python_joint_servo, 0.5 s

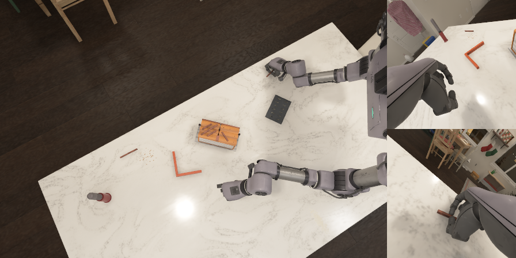R joints -24 7 77 -39 -34 79, 266 -386 2, 0 -1 -100, 70 -71 0, 0, tips 16 39 107, 22 56 109, 5 45 62, -12 43 56, -28 40 51. L joints -7 3 100 -8 -60 24, 440 309 148, -1 -6 -100, -94 -34 3, 5, tips 15 -32 108, 22 -61 109, 5 -43 74, -11 -40 66, -27 -38 59. Torso joints 630. Base. Camera 575 425 1358, 5 -28 -96, -99 -17 0
right.servo_j([-0.421, 0.125, 1.352, -0.685, -0.601, 1.384])
right.gripper.move(0.000)
right.move_thumb(0.016, 0.039, 0.107)
right.move_index(0.022, 0.056, 0.109)
right.move_middle(0.005, 0.045, 0.062)
right.move_ring(-0.012, 0.043, 0.056)
right.move_little(-0.028, 0.040, 0.051)
left.servo_j([-0.120, 0.047, 1.746, -0.145, -1.041, 0.415])
left.gripper.move(0.005)
left.move_thumb(0.015, -0.032, 0.108)
left.move_index(0.022, -0.061, 0.109)
left.move_middle(0.005, -0.043, 0.074)
left.move_ring(-0.011, -0.040, 0.066)
left.move_little(-0.027, -0.038, 0.059)
torso.move(0.630)
base.move(0.000, 0.000, 0.000)

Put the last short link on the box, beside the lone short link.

right.servo_j([-0.450, 0.095, 1.565, -0.431, -0.825, 1.321])
right.move_thumb(0.017, 0.046, 0.104)
right.move_index(0.021, 0.049, 0.105)
right.move_little(-0.027, 0.040, 0.051)
left.servo_j([-0.184, 0.076, 1.864, 0.185, -1.195, 0.255])
left.gripper.move(0.006)
left.move_index(0.022, -0.062, 0.109)
left.move_middle(0.005, -0.044, 0.073)
left.move_ring(-0.012, -0.040, 0.066)
